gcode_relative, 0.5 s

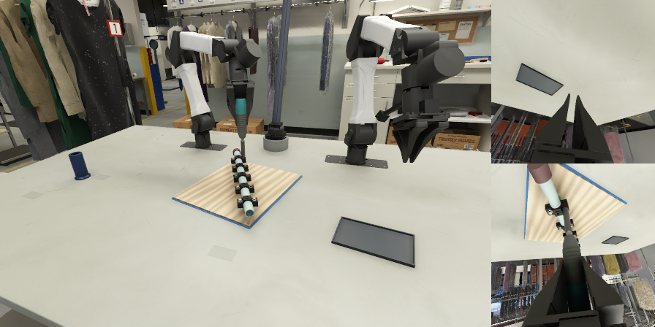R 229 -47 166, 64 31 -70, -43 90 0, 31. L 312 403 128, 40 14 -91, -32 95 0, 12. Camera 971 268 381, -84 -35 -41, -37 93 -4

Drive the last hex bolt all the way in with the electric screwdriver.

T1 G91 G1 X0.0 Y0.0 Z-1.3 A0.0 B0.0 C0.0 S20.5
T2 G91 G1 X0.0 Y0.0 Z0.0 A0.0 B0.0 C0.0 S12.5
